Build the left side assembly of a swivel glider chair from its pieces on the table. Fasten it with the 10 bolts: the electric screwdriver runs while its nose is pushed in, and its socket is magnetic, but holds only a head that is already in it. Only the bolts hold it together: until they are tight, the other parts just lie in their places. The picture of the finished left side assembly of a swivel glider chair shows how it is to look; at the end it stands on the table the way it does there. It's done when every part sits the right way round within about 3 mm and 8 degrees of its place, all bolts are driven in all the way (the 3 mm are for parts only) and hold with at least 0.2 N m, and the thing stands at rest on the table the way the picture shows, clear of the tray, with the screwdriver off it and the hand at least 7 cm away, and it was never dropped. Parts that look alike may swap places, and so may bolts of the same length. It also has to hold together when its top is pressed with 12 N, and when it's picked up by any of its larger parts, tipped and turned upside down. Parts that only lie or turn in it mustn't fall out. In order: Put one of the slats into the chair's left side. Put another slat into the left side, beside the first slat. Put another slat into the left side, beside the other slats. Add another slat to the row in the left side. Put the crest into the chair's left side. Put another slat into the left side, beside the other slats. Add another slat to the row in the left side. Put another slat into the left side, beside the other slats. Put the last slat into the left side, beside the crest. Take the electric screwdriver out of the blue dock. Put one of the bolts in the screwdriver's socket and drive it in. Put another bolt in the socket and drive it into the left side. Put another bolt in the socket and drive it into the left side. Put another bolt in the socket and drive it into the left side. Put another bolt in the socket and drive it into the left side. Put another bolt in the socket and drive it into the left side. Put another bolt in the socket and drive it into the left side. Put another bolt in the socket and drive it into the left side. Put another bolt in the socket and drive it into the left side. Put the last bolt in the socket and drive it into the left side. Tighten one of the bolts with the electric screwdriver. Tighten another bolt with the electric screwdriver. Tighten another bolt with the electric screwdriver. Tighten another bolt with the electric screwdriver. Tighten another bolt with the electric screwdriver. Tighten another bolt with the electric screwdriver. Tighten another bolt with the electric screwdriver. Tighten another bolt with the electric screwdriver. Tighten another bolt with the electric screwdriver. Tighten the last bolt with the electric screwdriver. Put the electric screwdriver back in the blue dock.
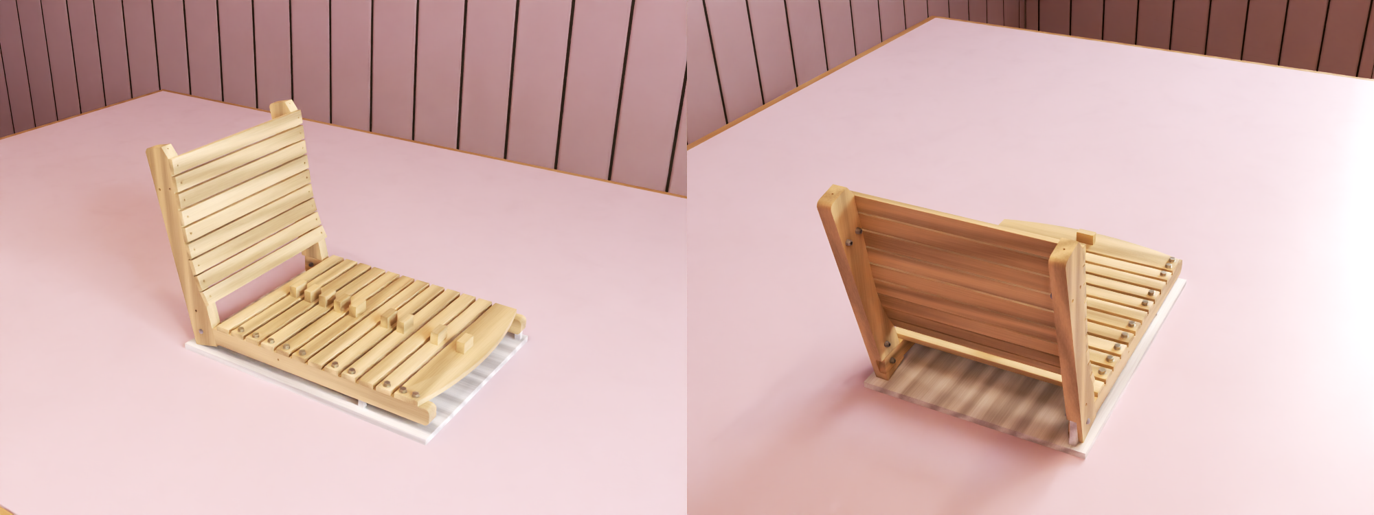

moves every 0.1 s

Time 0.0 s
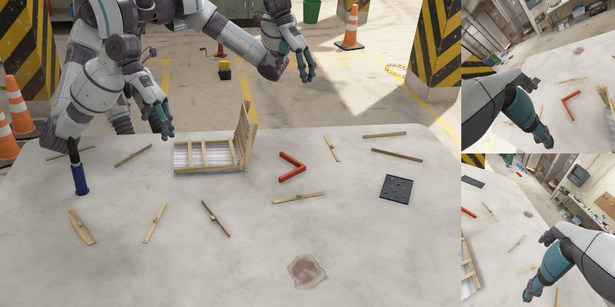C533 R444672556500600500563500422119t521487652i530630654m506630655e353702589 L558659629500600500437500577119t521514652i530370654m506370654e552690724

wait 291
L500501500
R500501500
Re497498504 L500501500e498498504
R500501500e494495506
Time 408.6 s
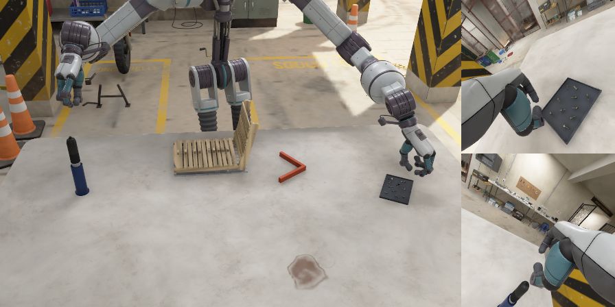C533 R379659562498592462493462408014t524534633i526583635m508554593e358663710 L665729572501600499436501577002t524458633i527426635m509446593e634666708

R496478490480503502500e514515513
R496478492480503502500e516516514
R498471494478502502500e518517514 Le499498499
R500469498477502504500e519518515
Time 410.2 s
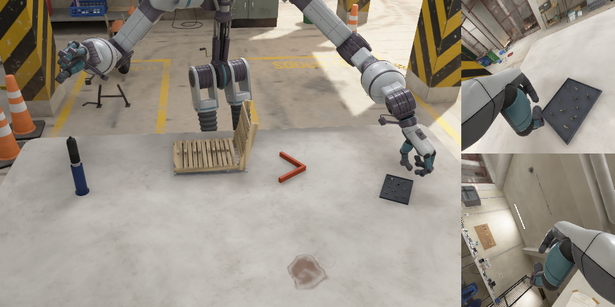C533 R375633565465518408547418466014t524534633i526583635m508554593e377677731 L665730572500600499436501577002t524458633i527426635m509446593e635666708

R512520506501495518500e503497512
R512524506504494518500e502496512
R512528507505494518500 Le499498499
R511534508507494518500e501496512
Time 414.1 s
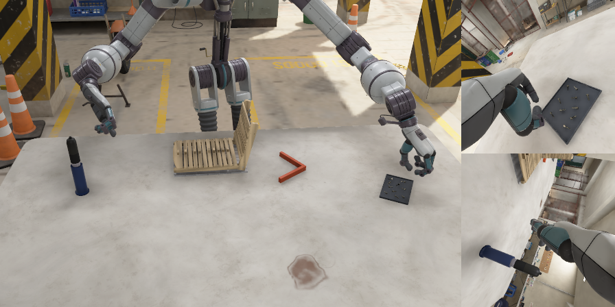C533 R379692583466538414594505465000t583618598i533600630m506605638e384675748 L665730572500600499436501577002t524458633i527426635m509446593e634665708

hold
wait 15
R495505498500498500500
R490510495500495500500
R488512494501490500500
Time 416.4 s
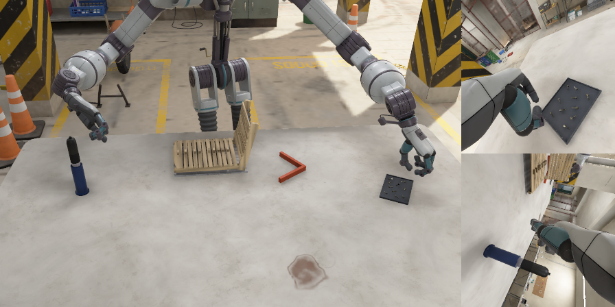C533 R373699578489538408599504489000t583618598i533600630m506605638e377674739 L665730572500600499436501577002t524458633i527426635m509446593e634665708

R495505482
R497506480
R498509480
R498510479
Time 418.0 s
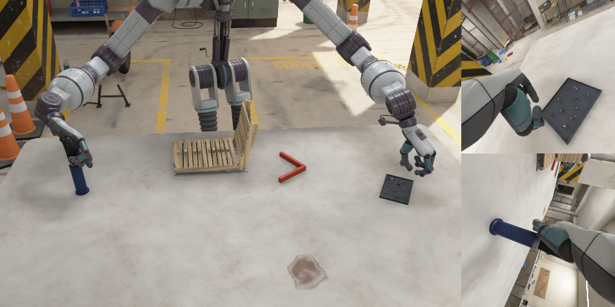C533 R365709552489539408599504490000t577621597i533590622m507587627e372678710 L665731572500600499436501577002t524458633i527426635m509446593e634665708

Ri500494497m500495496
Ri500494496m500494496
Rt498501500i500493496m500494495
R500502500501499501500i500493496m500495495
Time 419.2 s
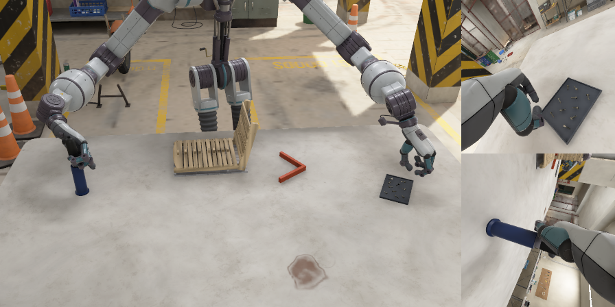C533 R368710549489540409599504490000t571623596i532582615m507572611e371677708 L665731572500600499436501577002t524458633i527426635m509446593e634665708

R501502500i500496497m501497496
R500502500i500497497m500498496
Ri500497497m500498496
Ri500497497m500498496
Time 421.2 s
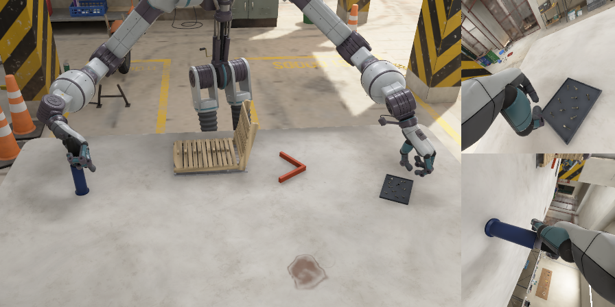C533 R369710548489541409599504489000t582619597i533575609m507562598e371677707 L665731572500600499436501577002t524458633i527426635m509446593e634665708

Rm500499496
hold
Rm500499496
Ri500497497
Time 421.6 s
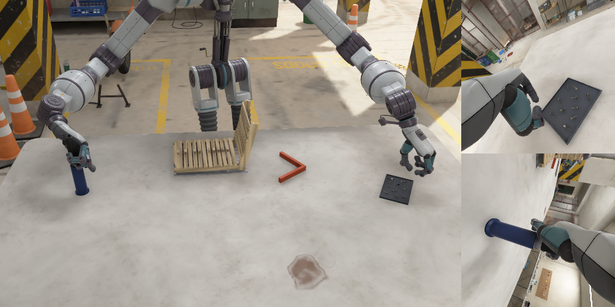C533 R369710548489541409599504489000t582619597i533574609m507561597e371677707 L665731572500600499436501577002t524458633i527426635m509446593e634665708

hold
Rm500499496
Ri499497496
Rm500499495
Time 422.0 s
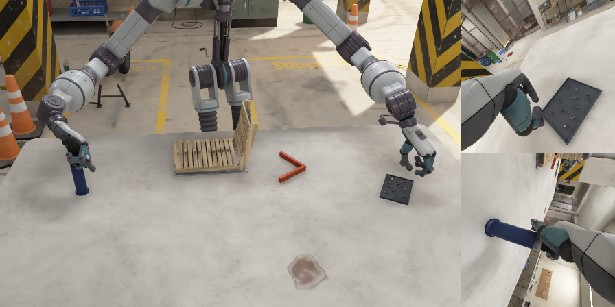C533 R369710548489541409599504489000t582619597i532573609m507560597e371677707 L665731572500600499436501577002t524458633i527426635m509446593e634665708

hold
R498501503
Ri500497496
hold
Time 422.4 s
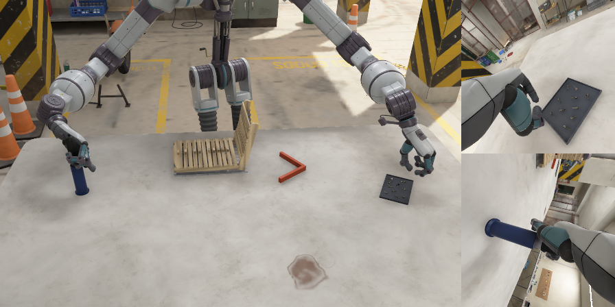C533 R369710548489541409599504490000t582619597i531572609m507559596e371677707 L665731572500600499436501577002t524458633i527426635m509446593e634665708

hold
hold
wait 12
R499500502 L494501499500500501500
R499497501 L485504497500501502500
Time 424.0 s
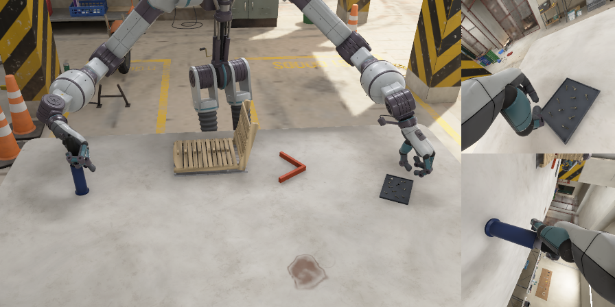C533 R369710548489541409599504490000t583619597i531571609m507559596e371677707 L663731572499600499436500577002t524458633i527426635m509446593e634666708

R499493500m500500495e501501500 L478506494500503506500
R499488500499500501500i501498496 L476507494500505510500
R500484500i501498497m500500496 L478507495500504509500
R501479499499499500500i500498497m500499496 L481508496
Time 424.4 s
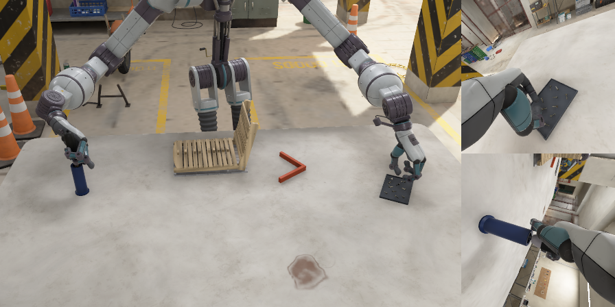C533 R368706548488539409599505489000t584618598i532570606m507558594e371677708 L654734570489599500441494580002t524458633i527426635m509446593e632667706

R501476499499499500500i500498497 L483510495499501501500
R501473499i500498497m500499496 L485512493
R502470499499499500500i500498497 L489511493
R502468500m500500496 L492508495
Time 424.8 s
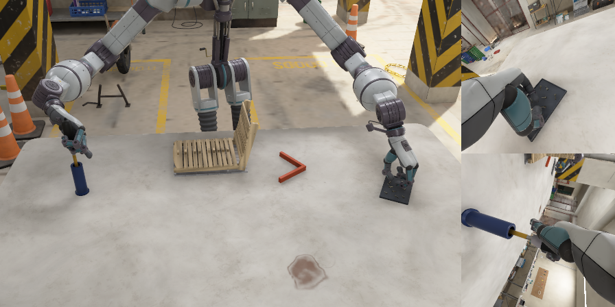C533 R369693547489538408599505490000t584618598i533568606m507557593e367673708 L647738567488599499442494581002t524458633i527426635m509446593e628670703

R501469501i500498497m500500496 L495508497
R501472501m500500496 L498508498
R500477501i500498497 L499507499
R501480500i500498497 L500506500
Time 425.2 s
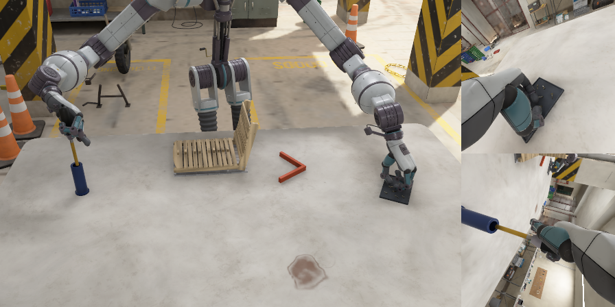C533 R369681548489538408599505490000t584617598i532567605m507556593e362668708 L646741566488599499442494581002t524458633i527426635m509446593e627671702

R501484499m500500496 L500506500
R500487499 L500506501
R499492500i500498496m500500495
L500503501
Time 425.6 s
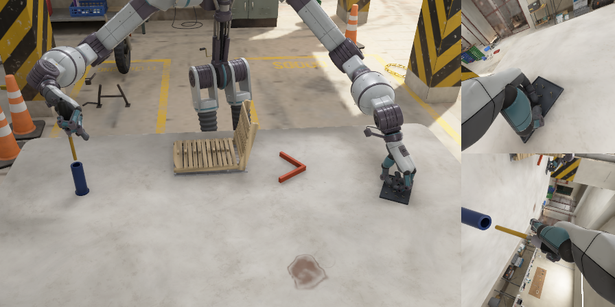C533 R369677547489537408599505490000t584617598i532566605m507555592e360666708 L646743566488599499442494581001t524458633i527426635m509446593e626671702

Li500500501
Ri500498496m500500495 Lt500497500i500501501
Lt500495500i500504501
hold
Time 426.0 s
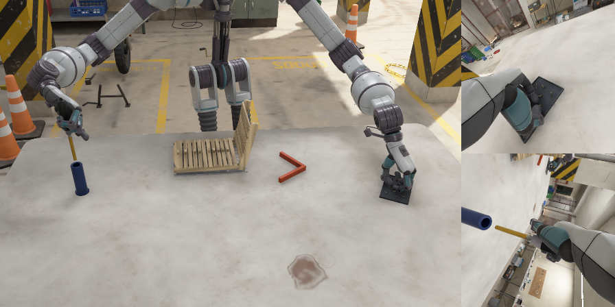C533 R369677547489537408599504490000t584617598i532566605m507555592e361666708 L646743566488599499442494581000t524454633i527429635m509446593e626671702

R501499500i500498496m500500495 Lt500496500i500504501
Lt500497500i500504501
Lt500497500i500504501
Ri500498496 Lt501501500i500499500
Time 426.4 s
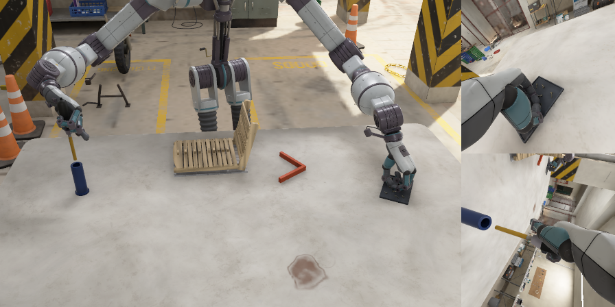C533 R369677547489537408599504490000t584617598i532565605m507554591e361666708 L646743566488599498442494581000t524451633i528433635m509446593e626671702

Lt501498499i500501499m500500498
Lt501496498i501503499m500501496
hold
Lm500500496
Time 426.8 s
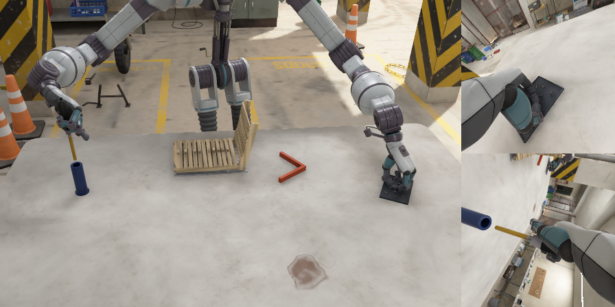C533 R369677547489537408599504490000t584617598i532565605m507554591e361666708 L646743566488599499442494581000t524450632i528434635m509446590e626671702

Li500503499m500500496
Lt500498499m500500496
Li500502499m500500496
Lm500500496
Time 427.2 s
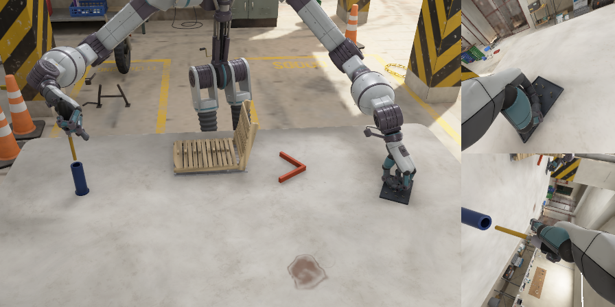C533 R369677547489537408599504490000t584617598i532565605m507554591e361666708 L646743566488599499442494581000t524450632i528434635m509446584e626671702

L500500500m500499497
L499497500
L499494500
L500491500
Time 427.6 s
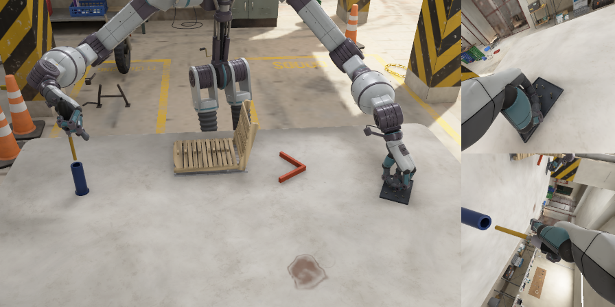C533 R369677547489537408599504490000t584617598i532565605m507554591e361666708 L646741566488599499442494581000t524450632i528434635m509445582e626671702

L501489500
L500489500
L500491501
L500494502
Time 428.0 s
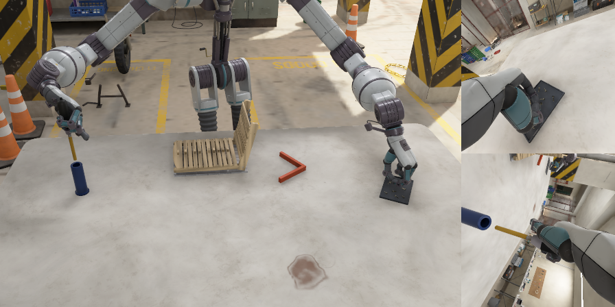C533 R369677547489537408599504490000t584617598i532565605m507554591e361666708 L646737566488599499442494581000t524450632i528434635m509445582e628670703

L501497501
hold
L500500500
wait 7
Lt501498500
hold
hold
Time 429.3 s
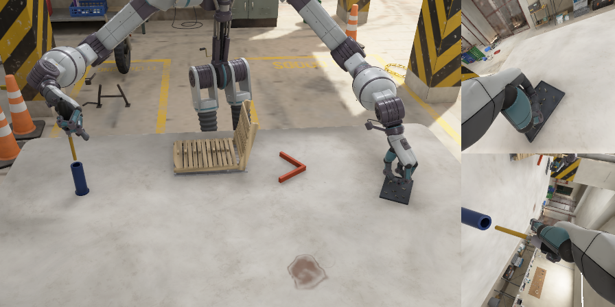C533 R369677547489537408599504490000t584617598i532565605m507554591e361666708 L646736566488599499442494581000t524450633i528434635m509445582e628670703

Li500503498
hold
Li501503498
hold
hold
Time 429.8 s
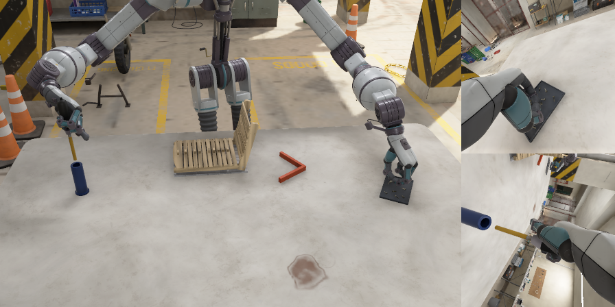C533 R369677547489537408599504490000t584617598i532565605m507554591e361666708 L646736566488599499442494581000t525450633i528434635m509445582e628670703

hold
hold
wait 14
Li500504498
hold
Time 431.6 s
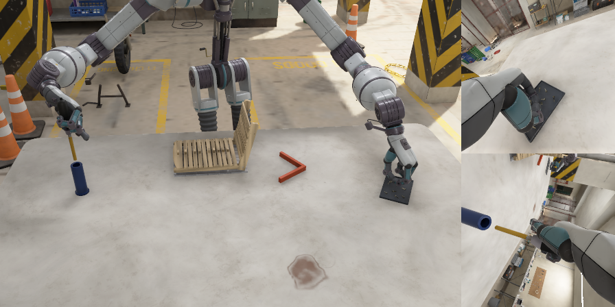C533 R369677547489537408599504490000t584617598i532565605m507554591e361666708 L646736566488599499442494581000t525450633i528434635m509445582e628670703

Lt500499499
hold
hold
hold
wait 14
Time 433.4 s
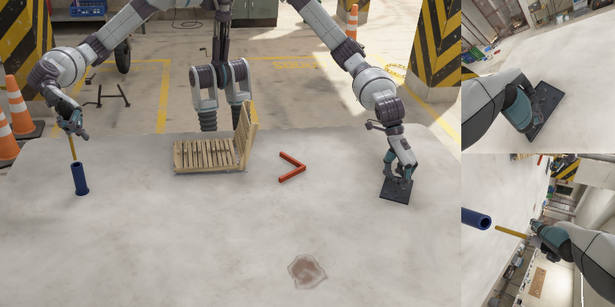C533 R369677547489537408599504490000t584617598i532565605m507554591e361666708 L646736566488599499442494581000t525450633i528434635m509445582e628670703

R504494500 L497496500500501501500e504496500
R510485499500498500500e499499497 L492489500500502502500
R522481496498495500500 L486481501500503503500
R537485493496491499500 L478479502500504505500
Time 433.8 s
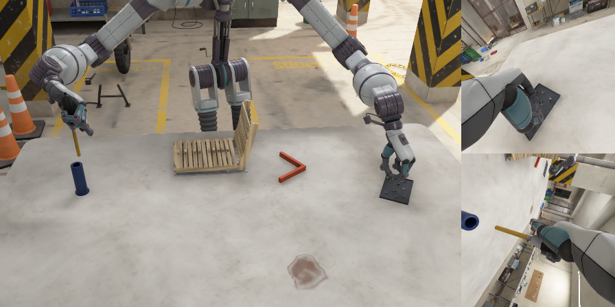C533 R377671546494535406600504495000t584617598i532565605m507554591e361666706 L641730566485599499445492583000t525450633i528434635m509445582e630668704

R547490491494488499500 L471478503500506506500
R550491490492487500500 L468475502500507507500
R550491491492486500500 L466473501500508508500
R548492491492484499500 L465474500500508509500
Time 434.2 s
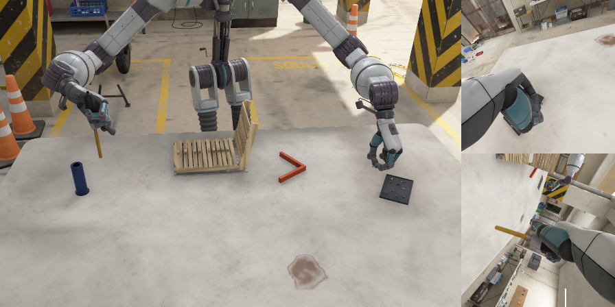C533 R396667542510525404599504512000t584617598i532565605m507554591e365671699 L629721567476597500453488588000t525450633i528434635m509445582e631668706

R546493492492483499500 L465475500499509509500
R545494494491483499500 L466475499499510510500
R543494495491483499500 L465475499500510510500
R543496496491484499500 L464476500500510511500
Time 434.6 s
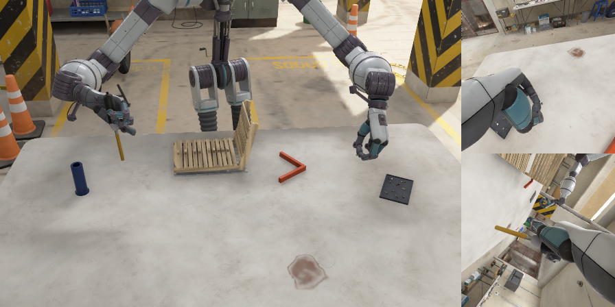C533 R419664539537510408592507538000t584617598i532565605m507554591e370676688 L611709567463593504469483594000t525450633i528434635m509445582e631667704

R542496499491484500500i500498496e515510475 L462479500499510511500
R541496503492483500500 L462480500499510511500
R540496507492483500500 L462481500499511511500
R539497510491484499500 L463483500499511511500e494500489
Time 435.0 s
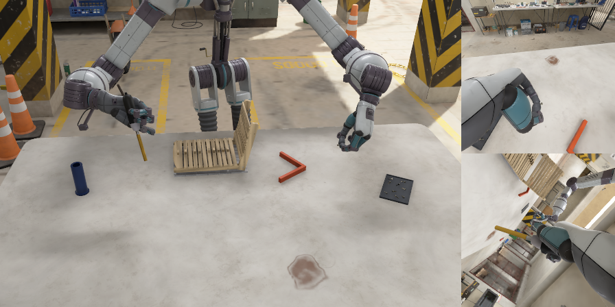C533 R438662541558497419581513557000t584617598i532565604m507554591e376680678 L594700568450586510487482597000t525450633i528434635m509445582e628668701

R538498513492484499500 L461487500500511511500
R538498514492483500500 L460490499500511511500
R536497516491483500500 L459492499499510511500
R534498519491483500500e510504485 L459496501499510511500
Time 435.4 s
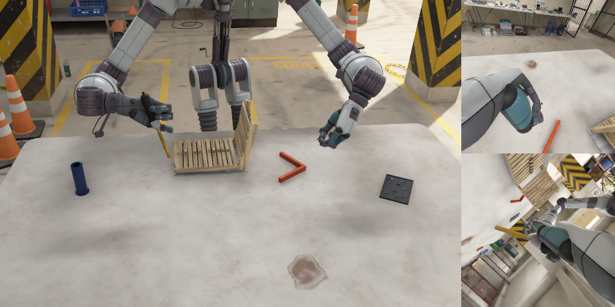C533 R453661547574488434567520571000t584617598i532565604m507554591e381682672 L578696568441579517503482598000t525450633i528434635m509445582e624670696

R533498522491484500500 L458499503499510511500
R534499524491484500500 L458501504500510510500
R534499526491483500500 L458503503500509510500
R532502528492483500500 L458508502499509510500
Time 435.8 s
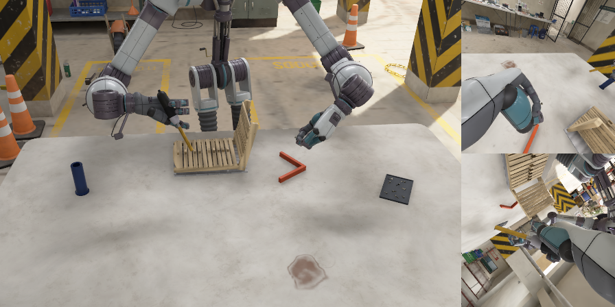C533 R469660559587479456549531582000t584617598i532564604m507554591e385684667 L559696570433570526520484597000t525451633i528434635m509445582e616675692

R532502530492483501500e509503490 L457512502499509509500
R533501532491483501500 L458510500499508508500
R534500532491484500500 L459509500500507508500
R535501532491484500500 L461509501500507507500
